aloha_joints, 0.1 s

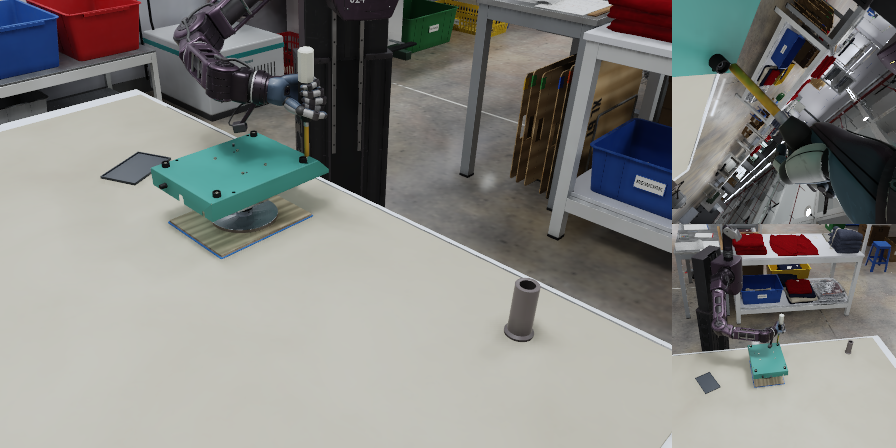R joints 28 55 -29 84 -40 60 4, 536 -212 254, 84 53 -9, -54 84 -9, 0, tips 29 54 86, 17 32 57, 5 31 57, -8 27 53, -18 26 51. Torso joints 710. Base. Camera 1664 -489 705, -83 22 -51, 25 97 1
[0.493, 0.963, -0.506, 1.458, -0.694, 1.039, 0.071, 0.00, 0.029, 0.054, 0.086, 0.017, 0.032, 0.057, 0.005, 0.031, 0.057, -0.008, 0.027, 0.053, -0.018, 0.026, 0.051, 0.710, 0.000, 0.000, 0.000]

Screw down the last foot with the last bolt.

[0.493, 0.959, -0.508, 1.457, -0.709, 1.045, 0.041, 0.00, 0.029, 0.056, 0.085, 0.017, 0.038, 0.046, 0.004, 0.040, 0.050, -0.009, 0.038, 0.045, -0.018, 0.034, 0.041, 0.709, 0.000, 0.000, 0.000]
